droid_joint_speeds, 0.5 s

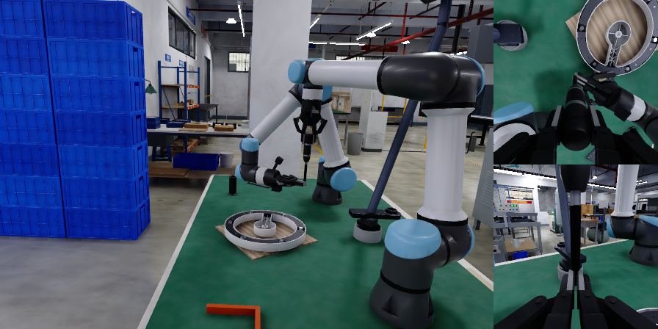R joints 6 21 116 47 54 0, 255 -122 174, -87 50 -1, 50 87 0, 3. L joints 58 7 81 88 90 -32, 235 -111 365, 2 -1 -100, 100 1 2, 29. Camera 462 1150 542, 1 -97 -23, -100 -2 3

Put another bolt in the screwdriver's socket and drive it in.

[0.00, 0.00, 0.00, 0.00, 0.00, 0.00, 0.96, 0.00, 0.00, -0.03, -0.03, 0.00, 0.00, 1.00]
